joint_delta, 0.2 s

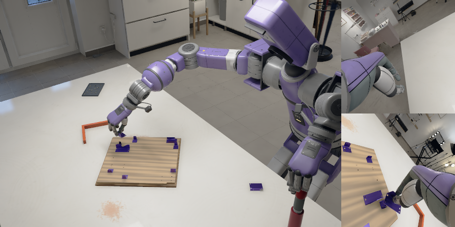R joints 119 66 -99 80 62 -44 25, 626 -464 93, 5 -25 -97, 100 -1 5, 0, tips 15 39 124, 17 51 125, 7 44 67, -10 42 59. L joints 151 78 -90 120 79 -91 55, 471 331 318, 0 0 -100, -97 -25 0, 5, tips 15 -32 124, 15 -62 125, 7 -44 74, -10 -41 66. Torso joints 350. Base. Camera 1066 720 983, -43 -72 -55, -84 55 -6

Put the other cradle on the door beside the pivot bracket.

R480450510446636581268500t501506499i501494498m500500500r500499500 L501499501499501499500499t500501500i500500500m500500500r500500500 B500500500
